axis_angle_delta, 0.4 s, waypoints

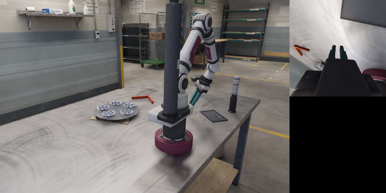R 89 -339 77, 40 11 -91, -78 57 -27, 13. Camera -425 704 510, 61 -72 -33, -77 -64 -1

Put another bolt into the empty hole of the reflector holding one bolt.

position: -15.0 -3.4 -3.2; rotation: -0.09 0.99 -0.08 26.9
